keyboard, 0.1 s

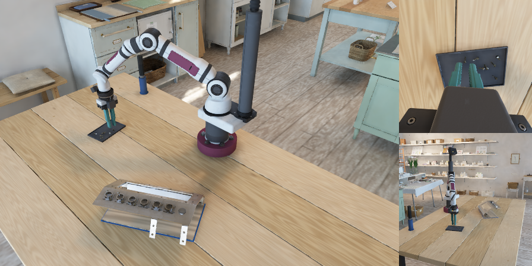R -402 812 1182, 0 100 -2, -70 -1 -72, 13. Camera 850, 0 59 81, 100 0 0

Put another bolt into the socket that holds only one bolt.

> f3
